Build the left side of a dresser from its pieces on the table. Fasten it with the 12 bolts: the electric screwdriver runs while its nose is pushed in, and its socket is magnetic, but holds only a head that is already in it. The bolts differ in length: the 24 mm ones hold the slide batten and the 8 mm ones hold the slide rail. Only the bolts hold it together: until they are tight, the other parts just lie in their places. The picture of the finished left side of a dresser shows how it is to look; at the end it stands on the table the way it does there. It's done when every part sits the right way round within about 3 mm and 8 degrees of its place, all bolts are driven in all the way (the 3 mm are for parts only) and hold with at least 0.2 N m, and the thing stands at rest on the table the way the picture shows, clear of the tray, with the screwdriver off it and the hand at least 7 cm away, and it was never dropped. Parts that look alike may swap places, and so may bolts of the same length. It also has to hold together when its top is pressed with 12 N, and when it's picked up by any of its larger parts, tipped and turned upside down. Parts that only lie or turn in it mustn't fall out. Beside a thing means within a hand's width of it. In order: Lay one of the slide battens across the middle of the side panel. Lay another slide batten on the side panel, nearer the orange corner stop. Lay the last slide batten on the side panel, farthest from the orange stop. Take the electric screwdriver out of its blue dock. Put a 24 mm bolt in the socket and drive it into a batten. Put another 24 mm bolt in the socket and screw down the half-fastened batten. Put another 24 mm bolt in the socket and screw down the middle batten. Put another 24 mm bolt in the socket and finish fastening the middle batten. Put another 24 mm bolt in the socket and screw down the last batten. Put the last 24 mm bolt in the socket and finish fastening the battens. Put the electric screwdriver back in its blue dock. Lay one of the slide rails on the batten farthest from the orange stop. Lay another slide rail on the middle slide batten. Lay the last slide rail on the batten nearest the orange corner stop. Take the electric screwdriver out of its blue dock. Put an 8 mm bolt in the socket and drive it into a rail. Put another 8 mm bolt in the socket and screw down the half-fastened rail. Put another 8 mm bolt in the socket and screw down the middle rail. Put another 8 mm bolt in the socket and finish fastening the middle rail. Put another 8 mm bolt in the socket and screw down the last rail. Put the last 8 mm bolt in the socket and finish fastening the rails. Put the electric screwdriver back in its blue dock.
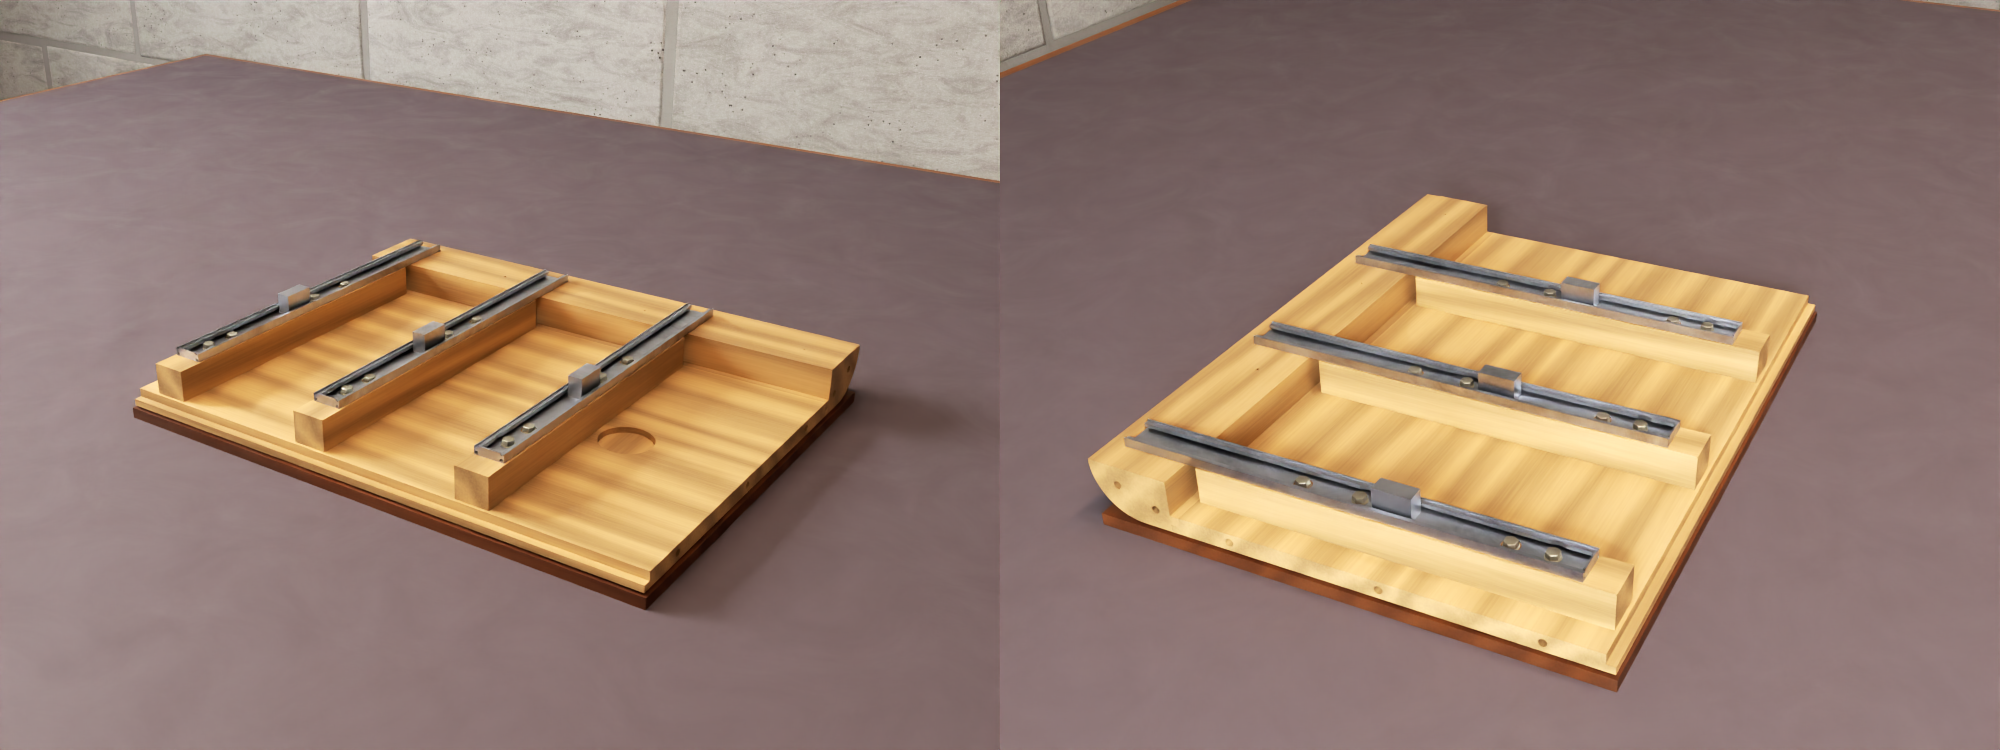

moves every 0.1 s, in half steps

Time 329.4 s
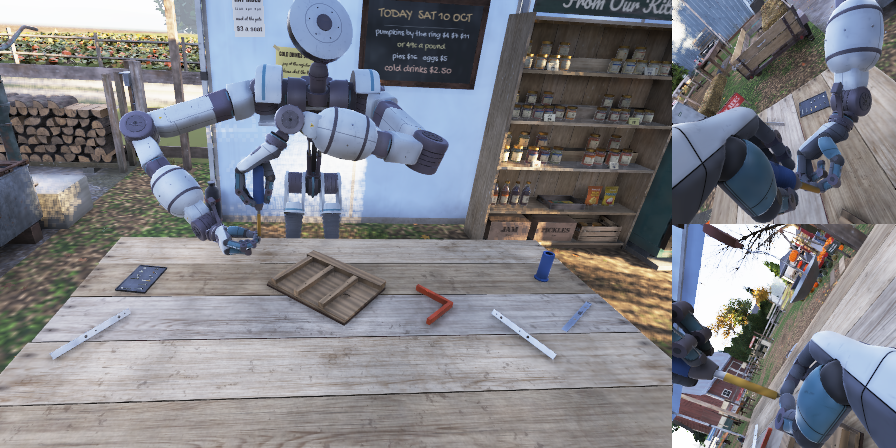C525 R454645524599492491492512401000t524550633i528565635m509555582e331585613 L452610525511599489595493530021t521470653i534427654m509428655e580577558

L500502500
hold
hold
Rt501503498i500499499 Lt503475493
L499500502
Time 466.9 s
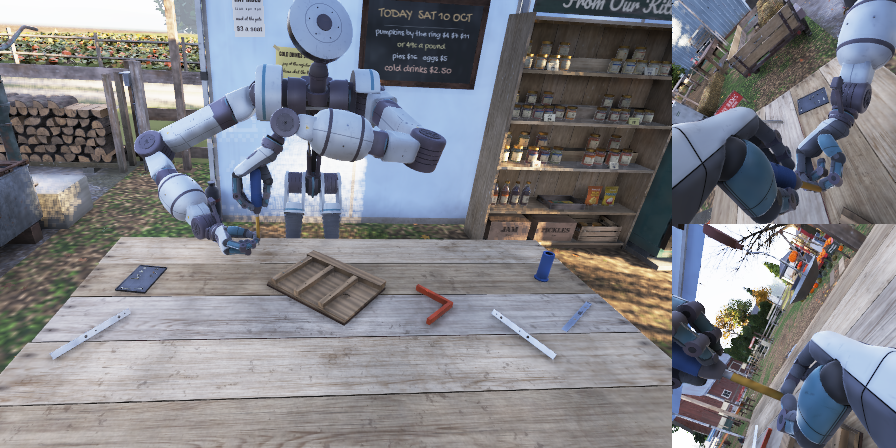C525 R453645524599492490491512401000t522550633i527567636m509555582e332608634 L451613524514598488595490529021t521470653i534427654m509429654e578575557

hold
Rt503502499i500498499m500499501
Rm500499502
Rm500499503
Rt503502500m500500503
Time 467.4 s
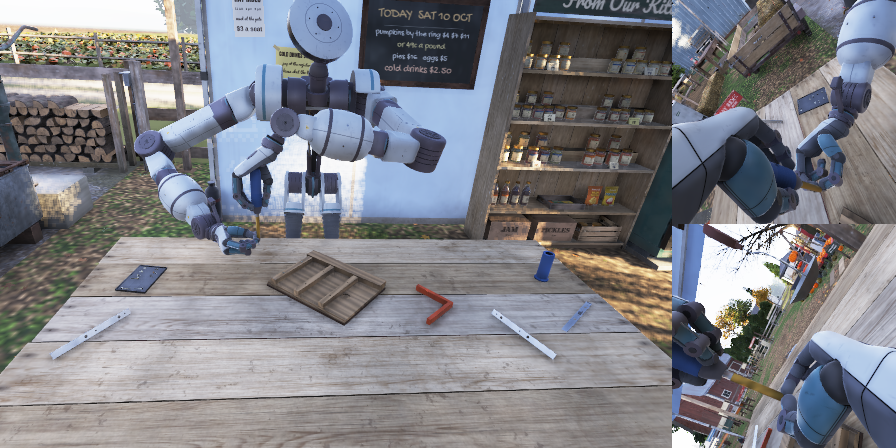C525 R453645524599492490491512401000t521549633i527567636m509554583e332608634 L451613524514598488595490529021t521470653i534427654m509429654e578575557

Rm500500503
Ri500498499
Rt504502499m500500502
Rm500500502
L499502502
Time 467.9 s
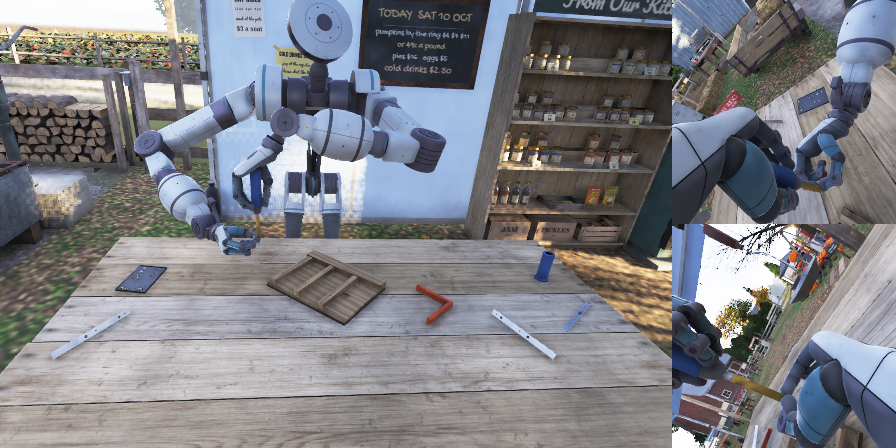C525 R453645524599492490491512401000t521549633i527567636m509554587e332607634 L451613524514598488595490529021t521470653i534427654m509429654e578575557

L499498502
Rm500500501 L502494501
L504490500
R502500501t503501500 L504490500
L503488499
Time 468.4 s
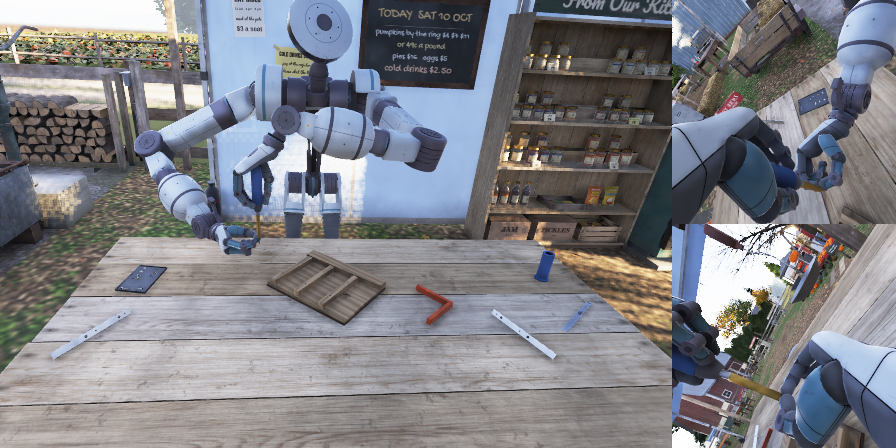C525 R453645524599492490491511401000t523549633i528567636m509554588e332608634 L451611524514598488595490529021t521470653i534427654m509429654e579574557

R500502500 L500484500
L498478499e500484496
L497478501t503473493
L498476499
L498474499
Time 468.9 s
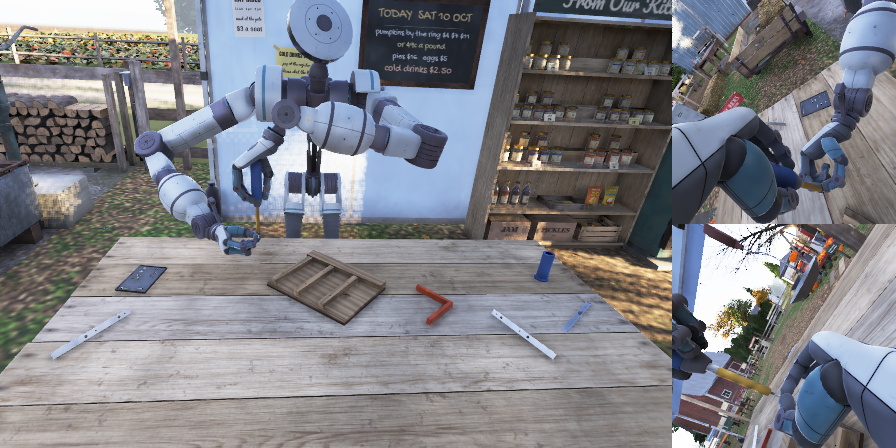C525 R453645524599492490491511401000t524549633i528566635m509554588e332608634 L451606524513598488595491529021t522470653i534427654m509429654e579572556

L500472500i496515495
L502480501
Rt500501500 L502488501t503473492
Li498515494
L500498500
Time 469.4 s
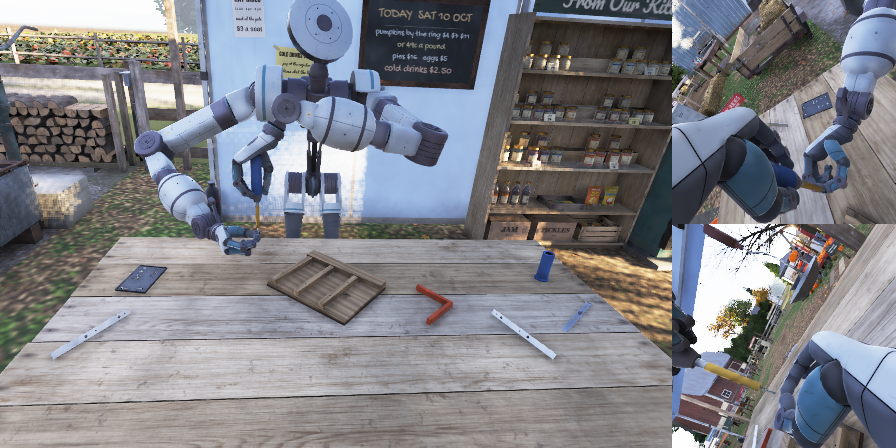C525 R454645524599492490491512401000t525550633i528566635m509554588e332608634 L451603524513598488595491529022t522470653i532426654m509429655e579570556

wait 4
Lt502474492
hold
hold
Lt501474492
hold
hold
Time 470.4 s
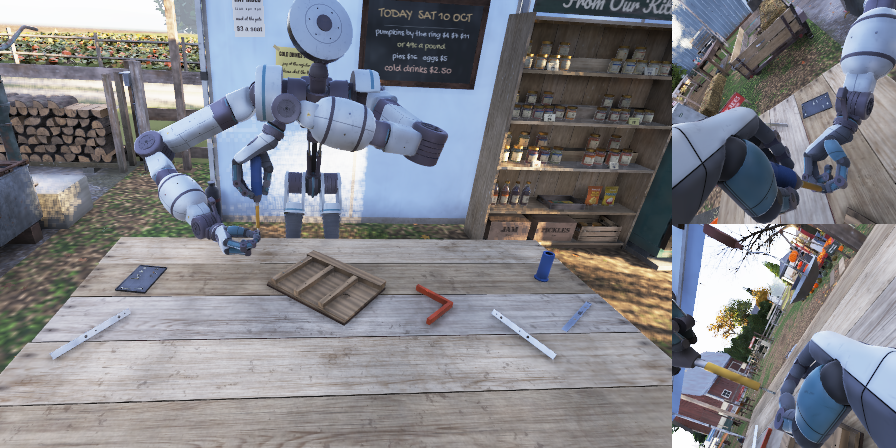C525 R453645524599492490491512401000t525550633i528566635m509554588e332608634 L451603524513598488595491529022t522470653i533426654m509429655e579570556

hold
hold
hold
hold
hold
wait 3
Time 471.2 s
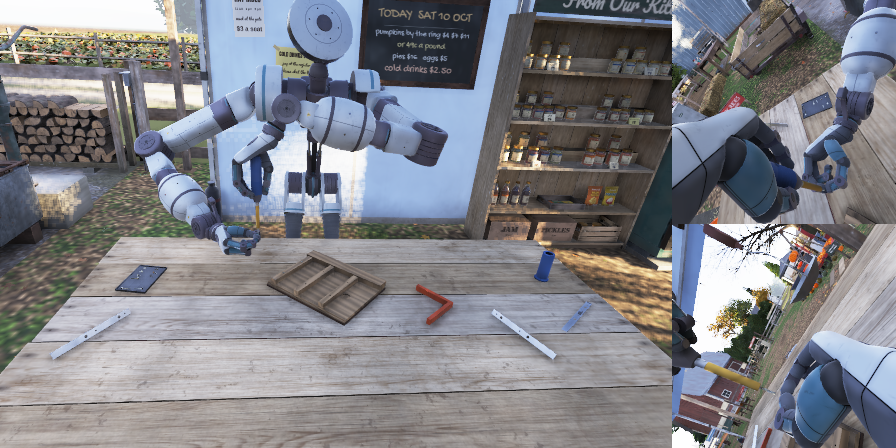C525 R453645524599492490491512401000t525550633i528566635m509554588e332608634 L451603524513598488595491529022t522470653i533426654m509429655e579570556

hold
Lt501474492
hold
hold
hold
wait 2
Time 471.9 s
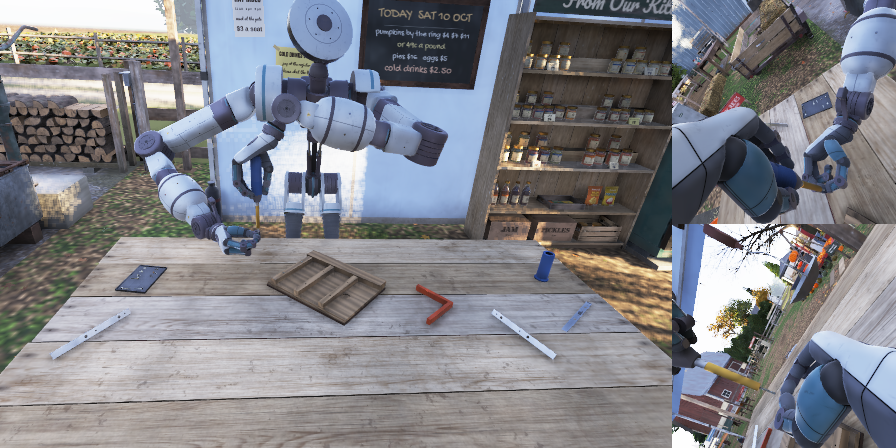C525 R453645524599492490491512401000t525550633i528566635m509554588e332608634 L451603524513598488595491529022t522470653i533426654m509429655e579570556

hold
hold
Lt500474493
hold
hold
hold
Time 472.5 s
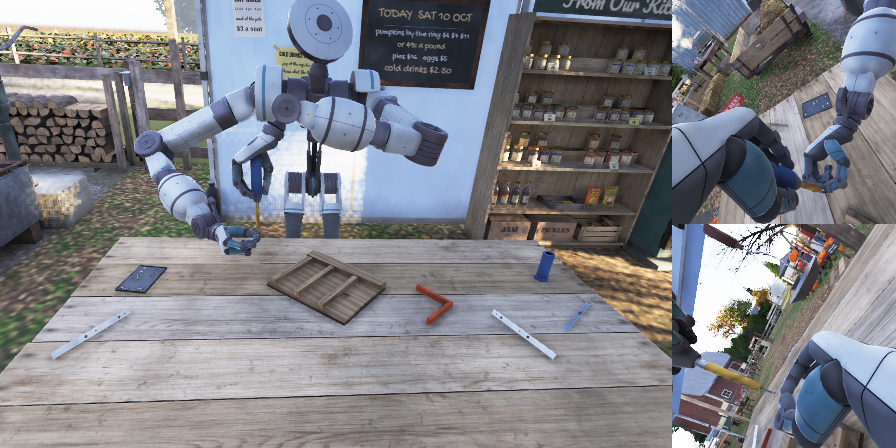C525 R453645524599492490491512401000t525550633i528566635m509554588e332608634 L451603524513598488595491529022t521470653i533426654m509429655e579570556

hold
hold
hold
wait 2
Lt502473492
hold
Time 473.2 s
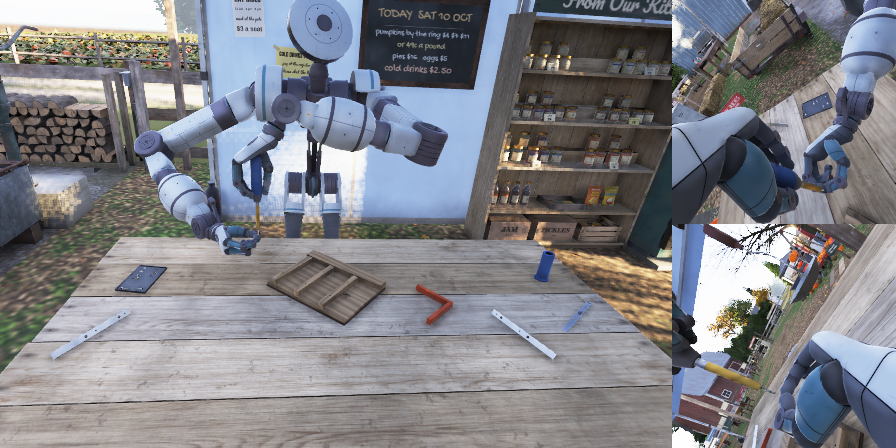C525 R453645524599492490491512401000t525550633i528566635m509554588e332608634 L451603524513598488595491529022t521470653i533426654m509429655e579570556

R487502501t500499500i500501500m500500501 L507496503500496500500
R469504503t499496500i499505500m500500503 L517496505500492500500
R453512505500498506500t500493500i499508500 L534506507500486500500
R448522505498498516500t500493500i499507500m500500503 L546520508500478500500
R448532501498500527500 L564534508500470500500e556512522
